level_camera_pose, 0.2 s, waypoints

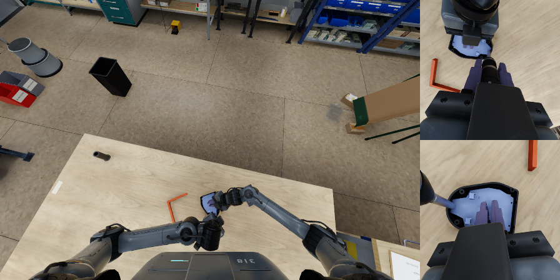R 4 919 -49, -60 78 -17, -56 -26 79, 9. L 28 788 -116, 13 99 10, 57 1 -82, 32. Base. Head 0 69. Camera 970, 0 93 36, 100 0 0
R501730238440578483444474579009 L507697221513599510557501418032 B500500500 E500500

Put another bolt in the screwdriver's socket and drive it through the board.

R501730237439578483445474579009 L507698221515598511556501417000 E503500
